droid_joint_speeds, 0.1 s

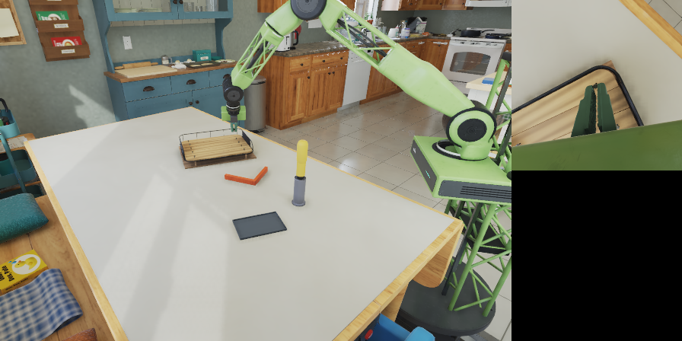R joints 9 53 89 -35 33 93, 970 -220 61, 11 -34 -93, -95 -31 0, 6. Torso joints 625. Base. Camera 548 1161 600, 20 -86 -47, -98 -22 -1

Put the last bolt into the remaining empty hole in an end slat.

[0.00, 0.03, -0.03, -0.01, 0.00, 0.01, 1.00, 0.000, 0.000, 0.000, 0.00]
